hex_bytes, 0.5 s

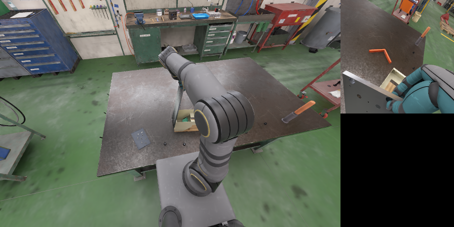R 69 415 483, -16 96 23, 99 15 5, 1, tips 12 34 103, 15 47 104, 3 48 105. Base. Camera 1551, 0 81 59, 100 0 0

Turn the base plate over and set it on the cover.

88F77375D7957F97EBFFF800800800800800800800800800800800800
